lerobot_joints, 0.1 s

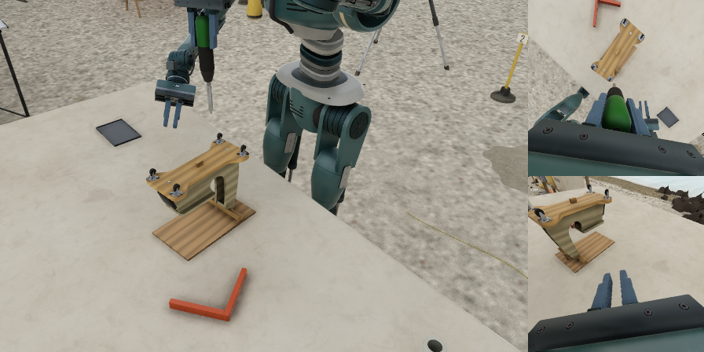R joints 2 46 -36 115 -132 29 -27, 425 -121 156, 57 63 -52, 81 -55 22, 15. L joints 106 24 -85 106 -79 101 -63, 402 63 437, 10 8 -99, 57 -82 -1, 34. Torso joints 504. Base. Camera 899 927 800, -49 -64 -60, -79 61 0
{"right_j1.pos": 2.5, "right_j2.pos": 46.0, "right_j3.pos": -35.6, "right_j4.pos": 115.0, "right_j5.pos": -132.1, "right_j6.pos": 28.8, "right_j7.pos": -27.1, "right_grip.pos": 14, "left_j1.pos": 106.1, "left_j2.pos": 24.5, "left_j3.pos": -84.9, "left_j4.pos": 106.3, "left_j5.pos": -79.1, "left_j6.pos": 101.0, "left_j7.pos": -63.1, "left_grip.pos": 31, "t1.pos": 504.1, "forward.pos": 0.0, "left.pos": 0.0, "turn_left.pos": 0.0}

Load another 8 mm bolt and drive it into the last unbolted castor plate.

{"right_j1.pos": 8.9, "right_j2.pos": 46.0, "right_j3.pos": -35.9, "right_j4.pos": 115.2, "right_j5.pos": -127.7, "right_j6.pos": 45.5, "right_j7.pos": -24.4, "right_grip.pos": 14, "left_j1.pos": 105.7, "left_j2.pos": 31.7, "left_j3.pos": -85.0, "left_j4.pos": 111.7, "left_j5.pos": -79.2, "left_j6.pos": 101.2, "left_j7.pos": -65.1, "left_grip.pos": 0, "t1.pos": 503.8, "forward.pos": 0.0, "left.pos": 0.2, "turn_left.pos": 0.0}
